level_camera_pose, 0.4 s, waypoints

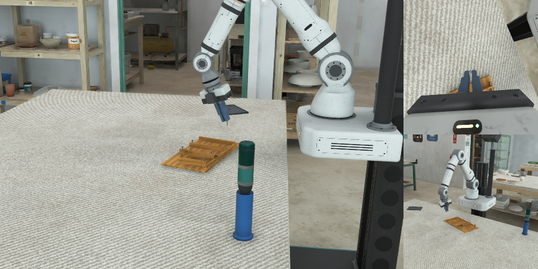R 93 495 1807, 38 93 2, 75 -30 -59, 6. Base. Camera 1335, 0 30 95, 100 -1 0
R523624702538593502575470441006 B500500500

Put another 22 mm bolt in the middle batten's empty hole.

R519626667522590539593493464000
